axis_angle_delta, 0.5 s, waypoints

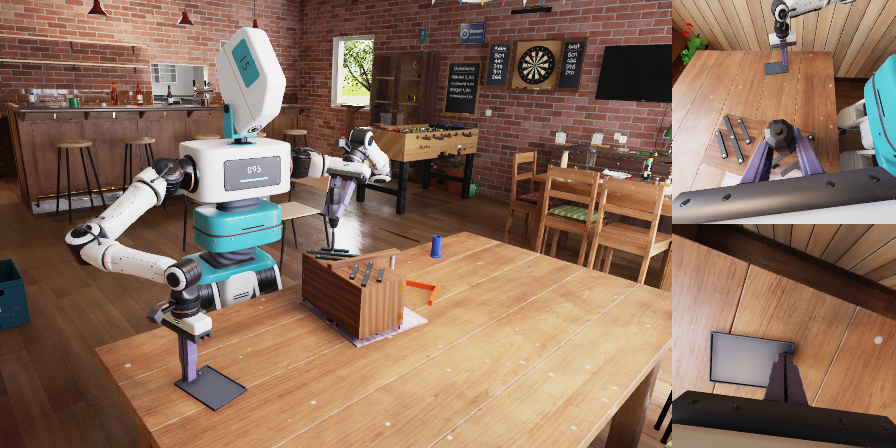R 456 -372 778, -1 0 -100, -98 -21 1, 2. L 365 141 1075, 15 -56 -82, -97 -26 0, 34. Base. Camera 1385 -744 1457, -72 63 -30, 65 76 4

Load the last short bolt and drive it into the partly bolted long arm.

right position: 0.2 0.1 -0.5; rotation: 0.40 -0.91 -0.10 0.6; gripper: 0.0
left position: 0.0 -0.1 -0.7; rotation: 0.76 0.65 0.09 0.1; gripper: 2.4
base: 0.0 0.0 0.0
